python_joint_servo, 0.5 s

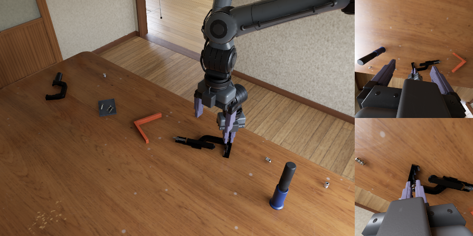R joints 3 9 -39 85 -45 -78 35, 309 -39 826, 0 0 -100, 74 -67 0, 13. L joints 95 3 -116 79 -65 9 167, 497 -2 1078, 0 0 -100, 0 -100 0, 94. Torso joints 778. Base. Camera 1067 336 1664, -58 -48 -66, -64 77 0
right.servo_j([0.045, 0.157, -0.681, 1.482, -0.779, -1.358, 0.610])
right.gripper.move(0.013)
left.servo_j([1.654, 0.052, -2.026, 1.382, -1.141, 0.164, 2.917])
left.gripper.move(0.094)
torso.move(0.778)
base.move(0.000, 0.000, 0.000)

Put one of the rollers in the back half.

right.servo_j([0.063, 0.166, -0.713, 1.451, -0.751, -1.328, 0.609])
right.gripper.move(0.000)
